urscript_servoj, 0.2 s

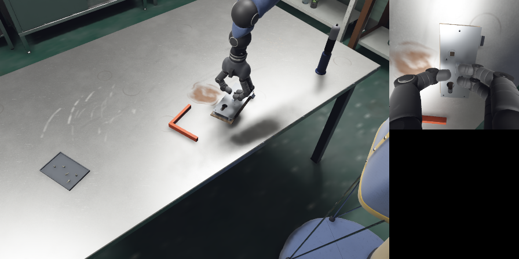R joints 106 32 -118 113 -66 5 -12, 695 -128 52, 1 1 -100, -100 0 -1, 12, tips 0 -18 158, 15 16 160, -15 17 160. Torso joints 611. Base. Camera 293 801 997, 35 -55 -76, -85 -53 0
servoj([1.8477, 0.5523, -2.0593, 1.9641, -1.1574, 0.0819, -0.2032])
rq_move(235)
set_thumb([0.000, -0.018, 0.158])
set_index([0.015, 0.016, 0.160])
set_middle([-0.015, 0.017, 0.160])
set_torso([0.611])
set_base([0.000, 0.000, 0.0000])

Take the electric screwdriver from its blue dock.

servoj([1.8501, 0.5508, -2.0576, 1.9565, -1.1602, 0.0878, -0.2081])
set_thumb([0.000, -0.017, 0.158])
set_index([0.015, 0.017, 0.160])
set_base([0.000, 0.000, -0.0002])
